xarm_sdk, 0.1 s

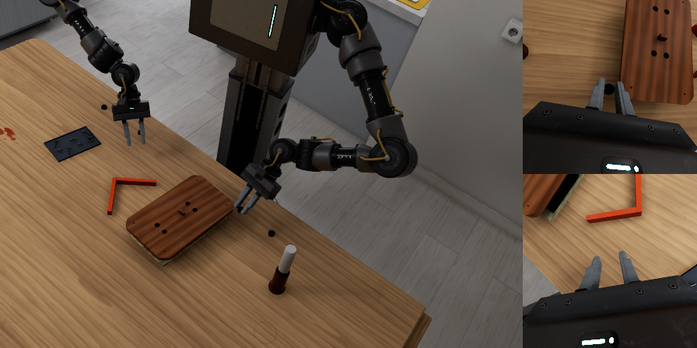R 349 -213 78, 36 41 -84, 62 -78 -11, 33. L 412 193 90, 58 -23 -78, -35 -94 2, 19. Base. Camera 1307 457 1250, -66 -17 -73, -42 89 17
right.set_servo_cartesian([349.3, -213.3, 78.2, -172.2, -32.3, 34.4])
right.set_gripper_position(252)
left.set_servo_cartesian([412.2, 192.5, 90.4, 178.9, -38.7, -19.9])
left.set_gripper_position(150)
base.move(0.0, 0.0, 0.0)

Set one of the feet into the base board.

right.set_servo_cartesian([320.5, -260.6, 70.8, -171.8, -33.8, 27.2])
left.set_servo_cartesian([410.2, 154.9, 95.8, 179.6, -38.7, -22.1])
left.set_gripper_position(96)
